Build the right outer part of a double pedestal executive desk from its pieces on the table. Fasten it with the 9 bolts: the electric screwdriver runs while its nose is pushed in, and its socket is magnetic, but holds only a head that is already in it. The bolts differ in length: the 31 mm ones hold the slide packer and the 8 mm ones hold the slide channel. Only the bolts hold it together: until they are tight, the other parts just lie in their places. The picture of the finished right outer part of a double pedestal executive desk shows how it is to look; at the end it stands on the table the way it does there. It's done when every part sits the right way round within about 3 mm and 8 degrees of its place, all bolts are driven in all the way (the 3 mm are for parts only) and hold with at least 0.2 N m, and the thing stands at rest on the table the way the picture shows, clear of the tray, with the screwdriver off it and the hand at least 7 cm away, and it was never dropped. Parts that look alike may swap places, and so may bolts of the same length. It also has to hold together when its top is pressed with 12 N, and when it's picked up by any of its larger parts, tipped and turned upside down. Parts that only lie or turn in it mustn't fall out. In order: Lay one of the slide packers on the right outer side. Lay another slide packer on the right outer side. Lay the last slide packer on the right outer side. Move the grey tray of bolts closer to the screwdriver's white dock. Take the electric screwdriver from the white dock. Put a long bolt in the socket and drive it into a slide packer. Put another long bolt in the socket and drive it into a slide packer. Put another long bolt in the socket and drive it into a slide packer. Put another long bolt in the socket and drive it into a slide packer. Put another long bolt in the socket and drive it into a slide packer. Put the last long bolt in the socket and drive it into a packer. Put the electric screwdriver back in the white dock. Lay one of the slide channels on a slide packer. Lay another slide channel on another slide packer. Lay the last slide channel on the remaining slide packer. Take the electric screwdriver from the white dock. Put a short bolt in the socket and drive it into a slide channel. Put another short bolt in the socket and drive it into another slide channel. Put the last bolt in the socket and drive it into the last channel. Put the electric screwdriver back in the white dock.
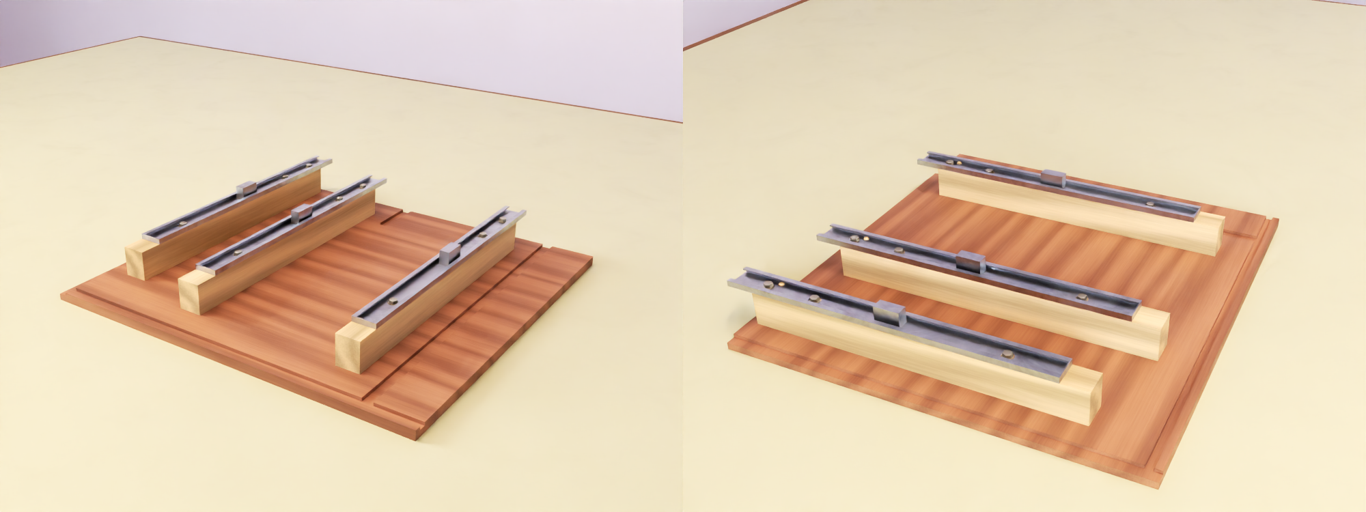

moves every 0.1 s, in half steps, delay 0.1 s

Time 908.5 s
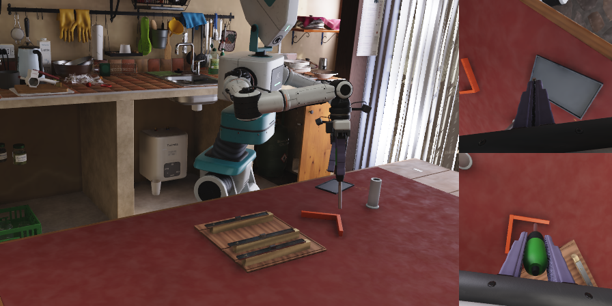C517 R600626630511599489493490401030e524573618 L611657721483585450517553583002e619595831

R546478569504476500500e556490512 L503494503490474522500
R542478572503476499500 L505496504489474524500e486516531
R539478573503476499500e555488518 L505496504489476524500
R537476574504476500500 L504496506490476526500e482518529
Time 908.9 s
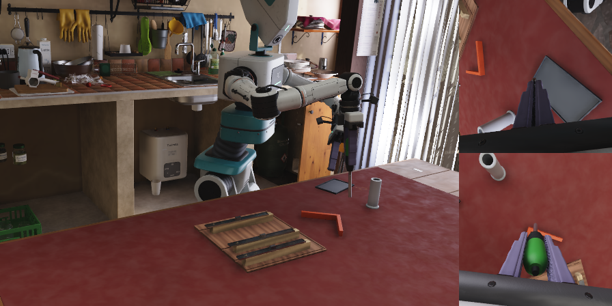C517 R610622646512599494512493401030e537572621 L611657722480577439491560579002e615598838

R535474573504476500500e554484522 L506492505490476526500
R530482575504476502500 L504498506492478527500e484520526
R529478577502476501500e551484528 L505492504492478527500
R521480580502476501500 L502496505492480527500
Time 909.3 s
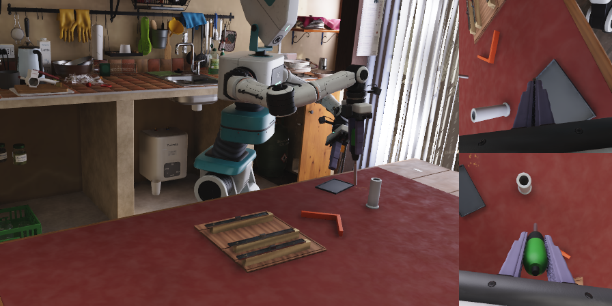C517 R617617663512599499530495405030e549570627 L612656723477568431465560571002e611602843

R518472581502476501500 L506492507490480526500
R516474582502474501500 L504494506491480529500
R513478583501474503500 L504494506492482532500
R509480583501474503500 L505494504492482532500
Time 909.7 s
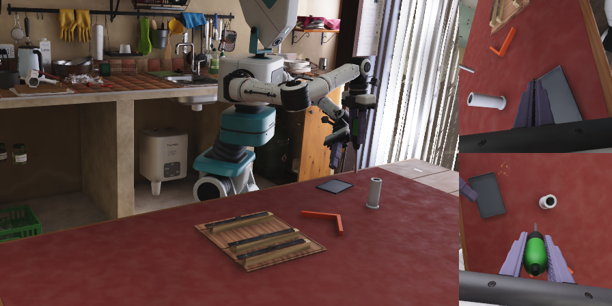C517 R621612681510599502548497412030e560566635 L613654724474558423442554560002e607604848

R505480581501474503500e541478541 L505494504491484529500
R500482581499476502500e536464543 L504494506493484530500
R498482582499476502500 L505494509492484532500
R493482583499474502500 L505492509491486533500
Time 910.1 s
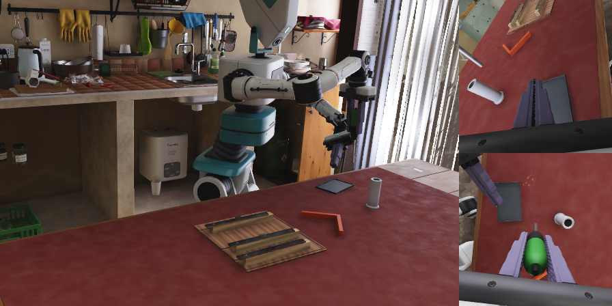C517 R622608699508600503564497423030e569560645 L614653725472547416423541549002e604608851

R490484581498474504500e534474551 L504494506491488533500
R486486579498476504500e527462552 L504494506494488532500
R483488580498476504500 L504494506494488532500
R482490569498478504500 L504494506494490532500
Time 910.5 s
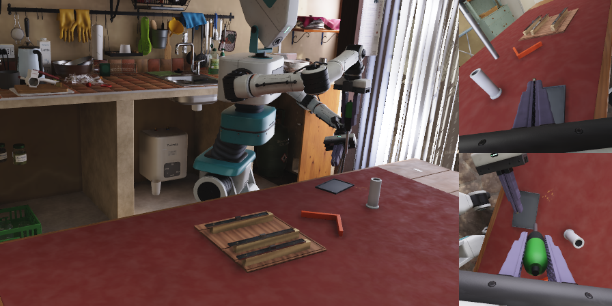C517 R619605717504600502578498437030e576554657 L615651727470535411410522539002e600611852

R486494555498482504500 L504494506493492530500
R490498537499488502500 L505496504495494526500
R493500525500492500500 L503496503495494520500
R496502514502494501500 L501498503497496512500
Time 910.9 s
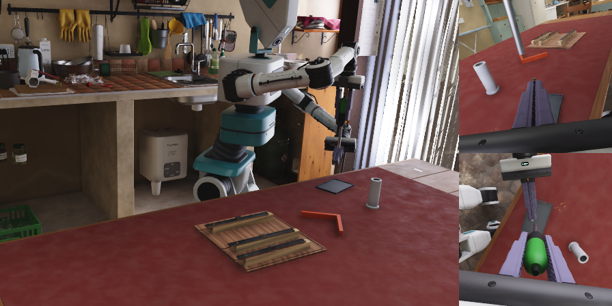C517 R617605728502600501585499447030e579553664 L616650728469524408406503533002e598614852

R498504505
hold
L500500500502500501500
R500500500
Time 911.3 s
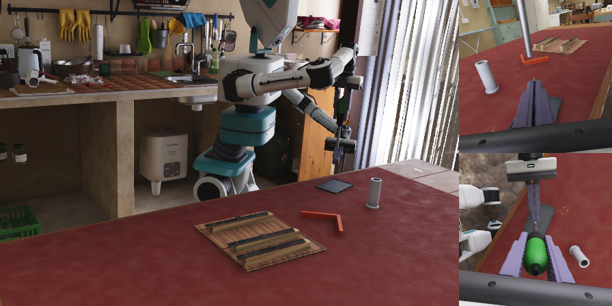C517 R616605729501600502586500449030e579554664 L616650728469522407405500532002e598614852

hold
hold
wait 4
R501506498
R501516498
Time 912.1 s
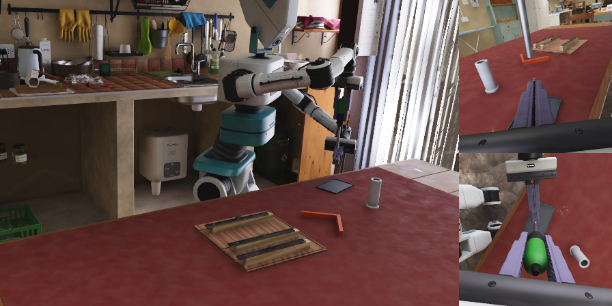C517 R616606729501600502586500449030e579554664 L616650728469523408405500531002e598614852

R501526498
R503530499
R500526500
R500520500
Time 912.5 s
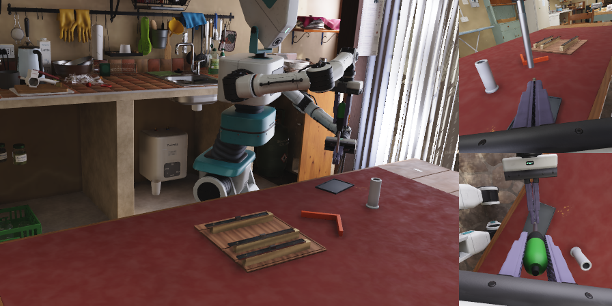C517 R617612729501600502586500449030e580558663 L616650728469523408405500531002e598614852

R500516500
R500514500 L500498500
R500510500
R498508499
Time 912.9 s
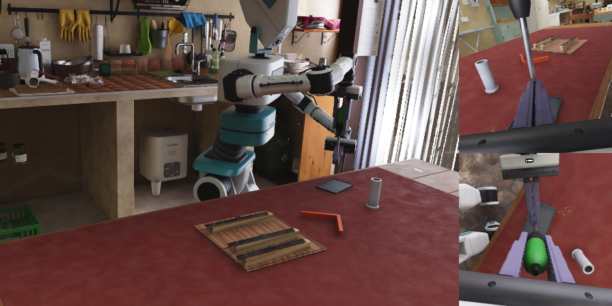C517 R617615729501600502586500449030e580559663 L616649728469523408405500531002e598614852

R498508499
R498508499
R500510500
R501512498
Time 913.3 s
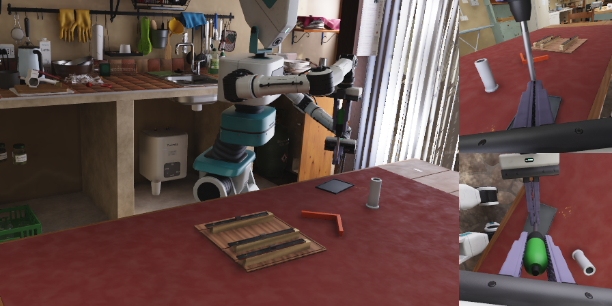C517 R616616729502600502586500449030e580560662 L616650728469523408405500531002e598614852

R500514500
R500514500
R499512502 L499492497492500503500
L499492497485500504500
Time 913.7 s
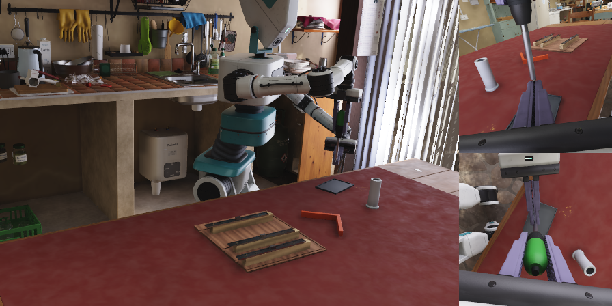C517 R617618729501600502586500449030e580560663 L616650729470524408405500531002e598614852

R501510503 L497494497480500506500
R502508501501500498500 L499494497477500507500
R500504500 L496494498482500505500
R500498500
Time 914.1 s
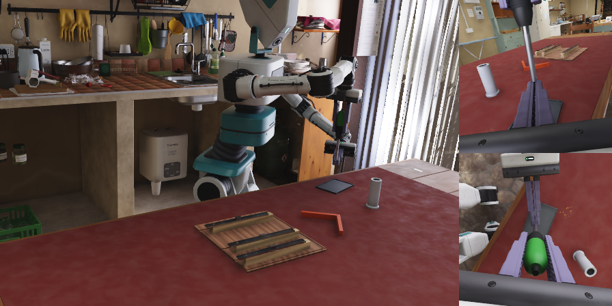C517 R616618729501600502586501449030e580561662 L616650728469510406405500531002e594620849

R500496500
R500496500
hold
hold
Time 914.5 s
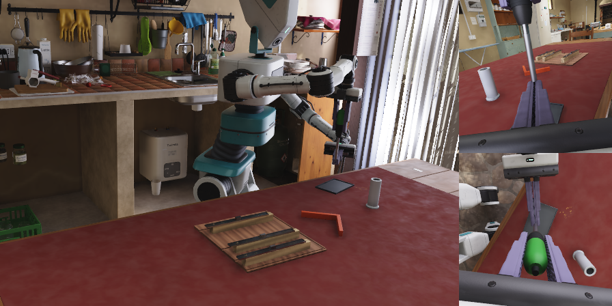C517 R616617729501600502586501449030e580560662 L616649728469508405405500531002e594621849

hold
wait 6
R503500499
hold
hold
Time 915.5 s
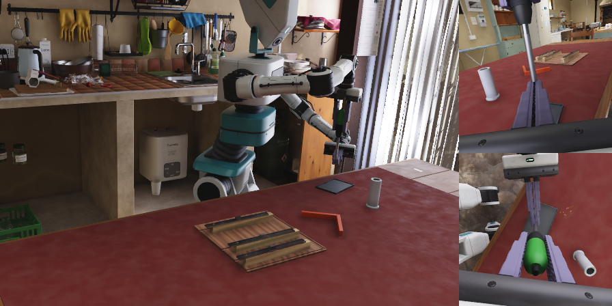C517 R616617729500600503586501449030e580560662 L616650728469508405405500531002e594621849

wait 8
L500500500500502500518
hold
hold
hold
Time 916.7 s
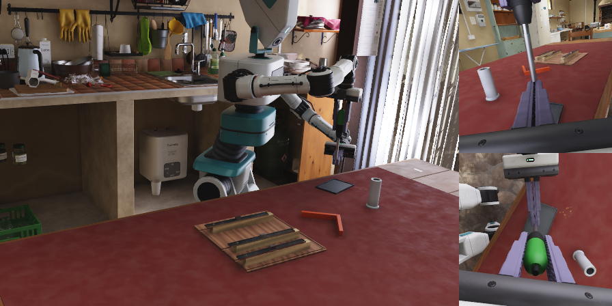C517 R616617729501600503586501449030e580560662 L616650728468508406405500532002e594621849

hold
hold
hold
R500496500 L502502505
R500494500 L503502512
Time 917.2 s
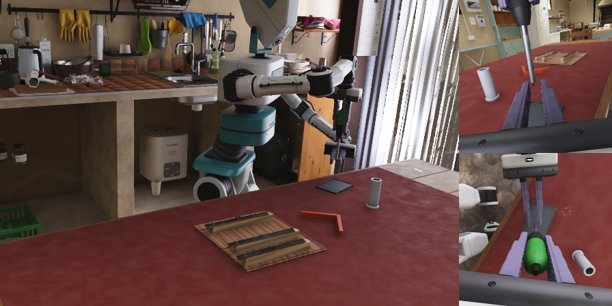C517 R617617729501600502586500449030e580560662 L615650728468508406405500532020e594621849

R502492490502502501500 L506504516
R504490476502504501500 L507504519
R508492453504508502500 L506502520503500499500
R508496433504514500500 L507502523505500498500
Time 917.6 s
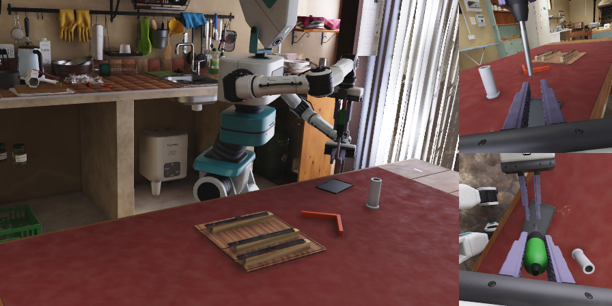C517 R617615725501600504585501447030e578560658 L617650732468509406405500532020e594619851

R507500417506516501500e461504436 L509502524511500496500e505474518
R503500407506518501500 L508502526512500497500
R502502400506520501500 L507504527513500495500
R501506397504520500500 L506504525516500494500
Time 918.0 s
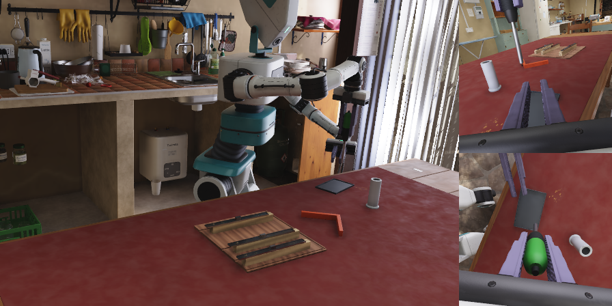C517 R619616706502600509577504436030e567562643 L619651737469517406405500532020e594614856

R493506398504520502500 L509502524519500493500
R486508401504520502500 L509502524520500494500
R478508402504520500500 L506504525520500494500
R471508404504520500500 L507502523520500494500
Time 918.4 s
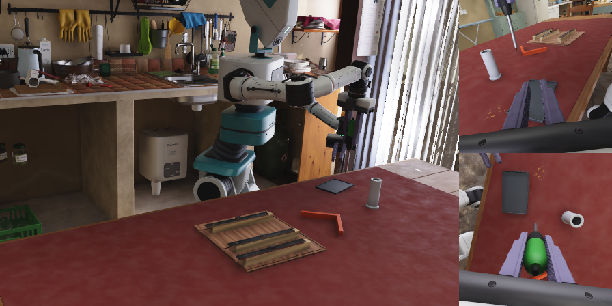C517 R617618684503599512566507425030e554566630 L620652743470532410405500531020e596607860

R467508404504520502500 L508500526520500494500
R464508405502520501500 L510500526520500494500
R459508407502520501500 L508502526520502494500
R453510410502520501500 L506502525520502494500
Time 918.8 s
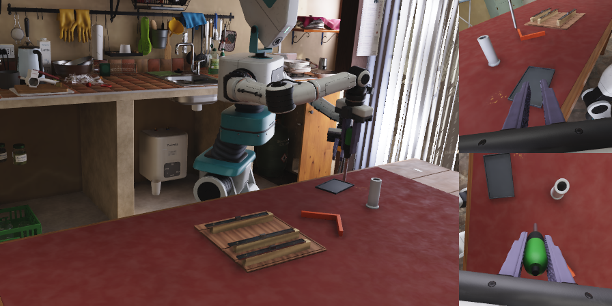C517 R609620662505599514554509416030e537569622 L623652749472547416405500531020e597600863

R447512414502520501500e419502476 L507502527521500492500
R443510417500520500500 L507500527521500492500
R436510418499520502500 L508500526520500494500
R433510421501520503500 L508500526520500494500
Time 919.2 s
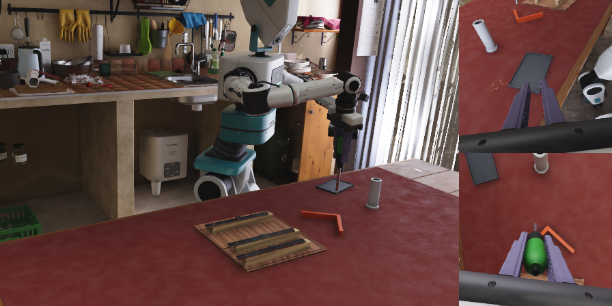C517 R597622643507599515540511409030e518570617 L624652755475561425405500531020e597594864

R433508426501520503500 L510498526520500494500
R428506430499520502500 L509500528520502494500
R425506433497520501500 L509500528520502494500
R421508436499520502500 L509500528520500494500
